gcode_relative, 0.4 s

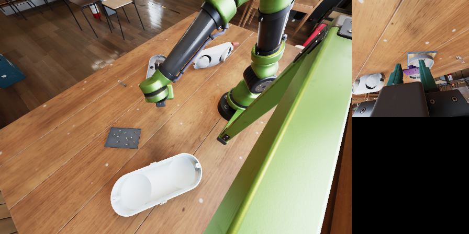R 273 246 123, 38 -39 -84, 67 74 -4, 36. Camera 21 451 527, 30 -36 -88, -77 -64 0

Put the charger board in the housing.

G91 G1 X4.3 Y-9.8 Z12.5 A8.7 B-9.8 C-27.7 S32.2
